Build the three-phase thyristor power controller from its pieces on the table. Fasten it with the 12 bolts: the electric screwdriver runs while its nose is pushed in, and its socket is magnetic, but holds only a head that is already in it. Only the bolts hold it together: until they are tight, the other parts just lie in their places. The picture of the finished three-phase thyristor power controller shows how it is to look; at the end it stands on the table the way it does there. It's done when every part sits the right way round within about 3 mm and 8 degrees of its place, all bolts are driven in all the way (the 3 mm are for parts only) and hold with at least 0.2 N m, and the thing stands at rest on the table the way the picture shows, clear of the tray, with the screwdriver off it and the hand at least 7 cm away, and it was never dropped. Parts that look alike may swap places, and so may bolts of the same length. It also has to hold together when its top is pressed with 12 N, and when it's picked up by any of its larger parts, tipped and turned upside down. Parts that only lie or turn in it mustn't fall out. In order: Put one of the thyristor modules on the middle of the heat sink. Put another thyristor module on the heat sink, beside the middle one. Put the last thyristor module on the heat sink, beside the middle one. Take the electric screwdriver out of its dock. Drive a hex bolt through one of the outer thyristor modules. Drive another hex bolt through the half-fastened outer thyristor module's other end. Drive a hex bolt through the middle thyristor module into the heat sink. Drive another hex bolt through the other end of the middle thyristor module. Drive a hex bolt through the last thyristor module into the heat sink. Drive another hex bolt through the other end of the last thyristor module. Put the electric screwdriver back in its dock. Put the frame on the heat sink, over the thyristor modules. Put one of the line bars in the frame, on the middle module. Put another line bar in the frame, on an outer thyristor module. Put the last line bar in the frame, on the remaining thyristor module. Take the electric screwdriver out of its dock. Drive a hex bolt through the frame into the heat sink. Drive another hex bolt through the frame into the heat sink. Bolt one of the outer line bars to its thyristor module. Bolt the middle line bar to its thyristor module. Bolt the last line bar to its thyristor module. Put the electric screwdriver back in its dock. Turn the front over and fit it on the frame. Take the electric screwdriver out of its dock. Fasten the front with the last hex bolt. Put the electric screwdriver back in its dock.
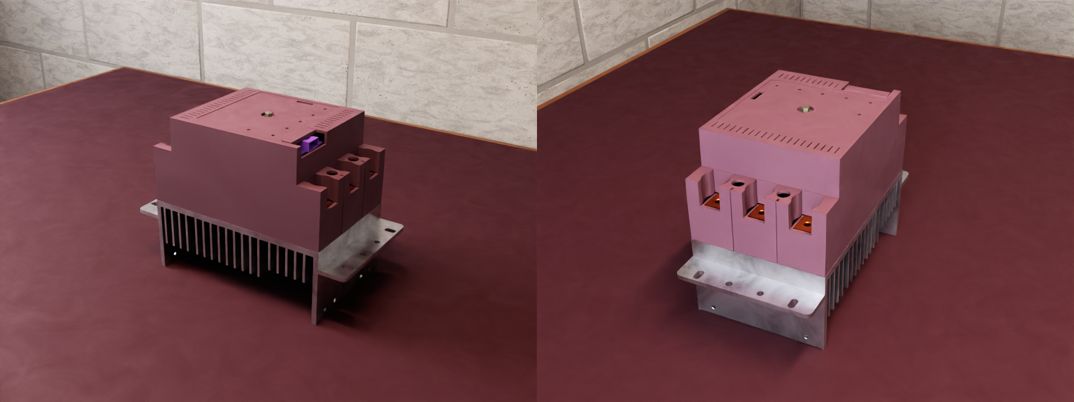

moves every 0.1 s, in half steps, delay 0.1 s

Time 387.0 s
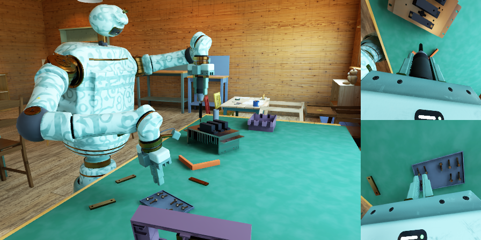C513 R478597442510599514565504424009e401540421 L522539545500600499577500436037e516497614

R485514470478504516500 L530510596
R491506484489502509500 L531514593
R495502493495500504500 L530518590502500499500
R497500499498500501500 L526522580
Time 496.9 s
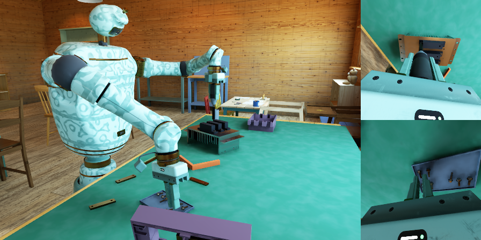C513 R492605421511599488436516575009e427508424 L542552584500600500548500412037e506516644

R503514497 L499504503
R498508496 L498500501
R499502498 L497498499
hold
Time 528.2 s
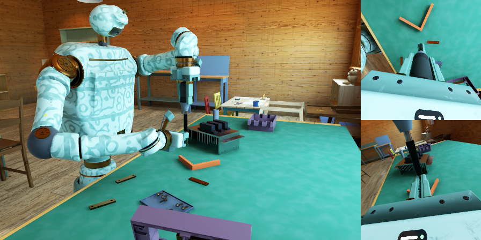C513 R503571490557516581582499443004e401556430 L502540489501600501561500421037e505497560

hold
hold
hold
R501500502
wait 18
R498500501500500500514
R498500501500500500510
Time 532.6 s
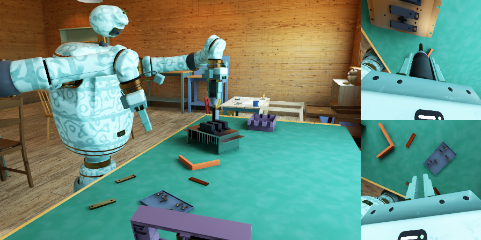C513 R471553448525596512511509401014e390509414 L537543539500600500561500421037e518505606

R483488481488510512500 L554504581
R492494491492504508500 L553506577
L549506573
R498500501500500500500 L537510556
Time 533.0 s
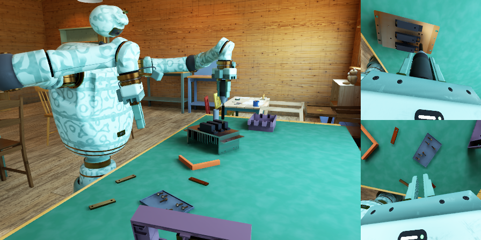C513 R467550442516599499500499400014e392506414 L550545557500600500561500421037e517508618

L523512538
L511510519
L502508506
hold
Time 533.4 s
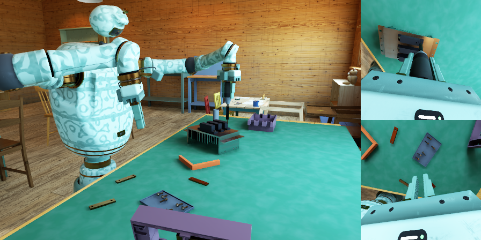C513 R467550442516599499500499400014e392506414 L556548566500600500561500421037e516511623

L498498501
hold
hold
hold
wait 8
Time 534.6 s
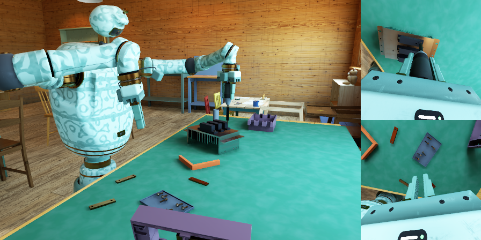C513 R467550442516599499500499400014e392506414 L556549566500600500561500421037e515511623

hold
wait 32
L498498501
L500502500
L500504500
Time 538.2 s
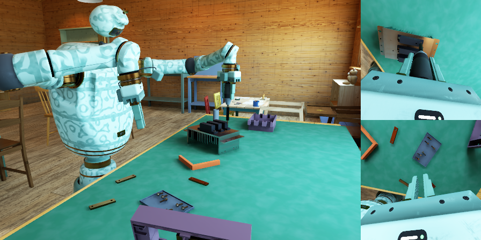C513 R467550442516599499500499400014e392506414 L556549566500600500561500421037e515511623

L499508498
L497512499
L497512499
L500510500
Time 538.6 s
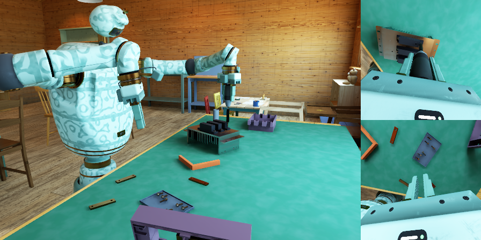C513 R467550442516599499500499400014e392506414 L556551566500600500561500421037e515513623

L500508500
L500504500
L498502501
hold
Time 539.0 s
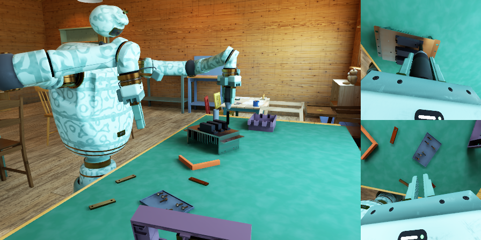C513 R467550442516599499500499400014e392506414 L557554565500600500561500421037e515514623

hold
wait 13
L498498501
L498504501
L500510500
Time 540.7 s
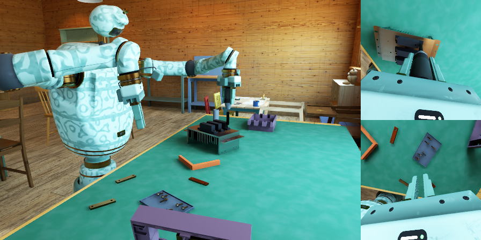C513 R467550442516599499500499400014e392506414 L557555565500600500561500421037e515515623

L500510500
L498510501
L498510501
L498512501
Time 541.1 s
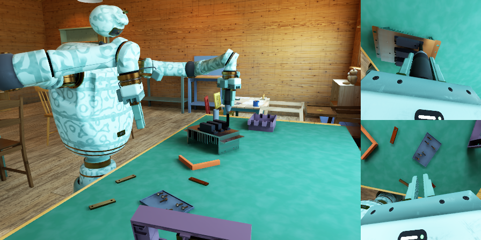C513 R467550442516599499500499400014e392506414 L557557565500600500561500421037e515516623

L500510500
L500510500
hold
L498510501
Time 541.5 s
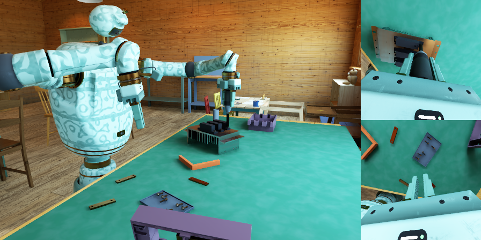C513 R467550442516599499500499400014e392506414 L557558565500600500561500421037e515517623

hold
L500510500
L500512500
hold
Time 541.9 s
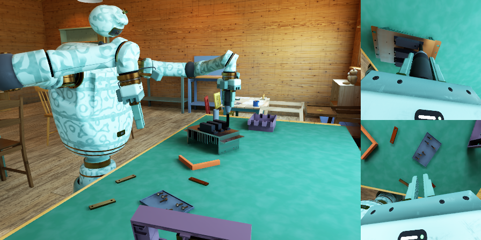C513 R467550442516599499500499400014e392506414 L557558565500600500561500421037e515517623

hold
hold
hold
hold
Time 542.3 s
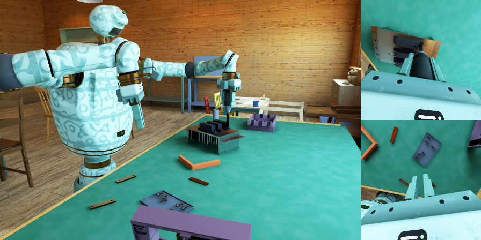C513 R467550442516599499500499400014e392506414 L557558565500600500561500421037e515517623

L498512501
hold
hold
hold
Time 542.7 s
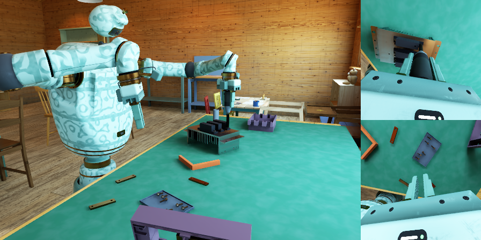C513 R467550442516599499500499400014e392506414 L556558565501600500561500421037e515517623

hold
L500512500
hold
hold
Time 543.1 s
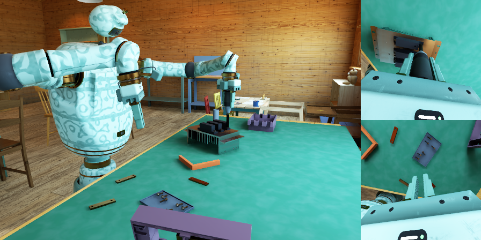C513 R467550442516599499500499400014e392506414 L557559565500600500561500421037e515517623

hold
hold
hold
L498512501
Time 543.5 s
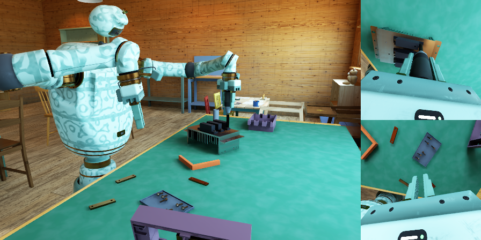C513 R467550442516599499500499400014e392506414 L557559565500600500561500421037e515517623

hold
hold
hold
hold
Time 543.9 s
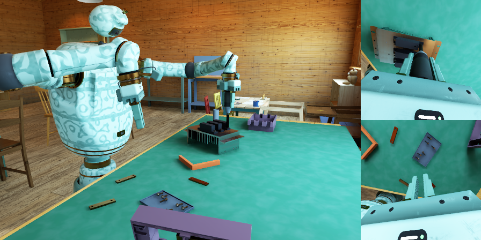C513 R467550442516599499500499400014e392506414 L556559565501600500561500421037e515517623

L500512500
hold
hold
hold
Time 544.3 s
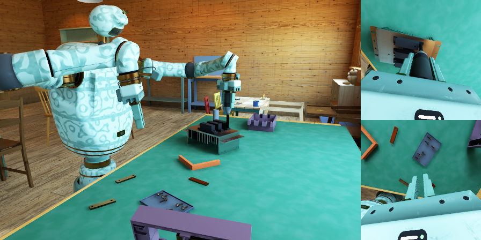C513 R467550442516599499500499400014e392506414 L557559565500600500561500421037e515517623

hold
hold
L498512501
hold
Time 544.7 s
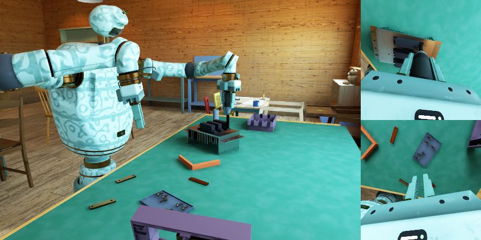C513 R467550442516599499500499400014e392506414 L557559565500600500561500421037e515518623

hold
hold
hold
hold
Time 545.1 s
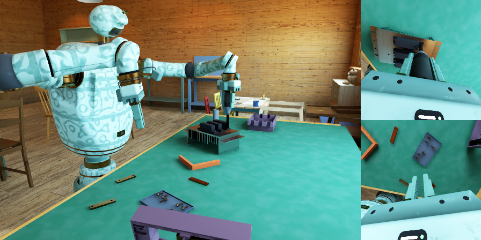C513 R467550442516599499500499400014e392506414 L556559565501600500561500421037e515518623

hold
hold
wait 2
Le499494503
hold
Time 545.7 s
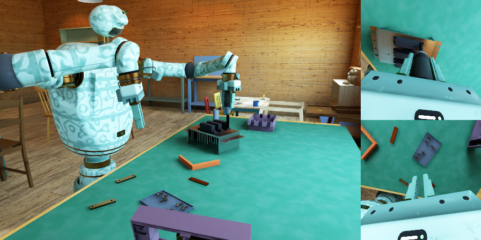C513 R467550442516599499500499400014e392506414 L556559565501600500561500421037e515518623

hold
hold
hold
hold
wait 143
